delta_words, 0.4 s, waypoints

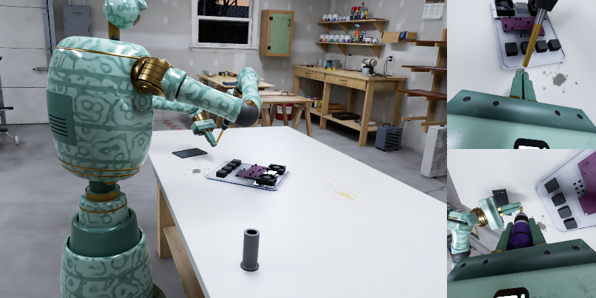R 35 338 1601, -34 87 36, 60 50 -63, 32. L -27 469 1667, 51 68 -53, -72 0 -70, 2. Base. Camera 557, 1 28 96, 100 -4 0

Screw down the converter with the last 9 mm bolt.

R left 2 down 2 away 3 tipaway 0 close 32 L right 0 close 2 B500500500
